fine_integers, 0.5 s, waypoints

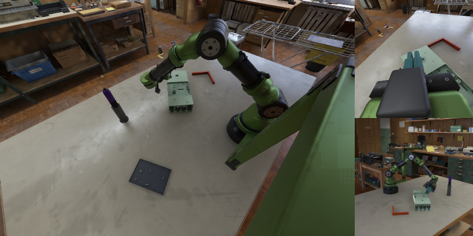R 514 31 139, 36 -89 -29, -90 -41 14, 6. Camera 31 449 536, 41 -41 -81, -71 -71 0
51386,3119,13854,17907,-10213,11982,621

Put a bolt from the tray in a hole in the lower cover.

54111,-620,10447,16535,-11274,13126,18
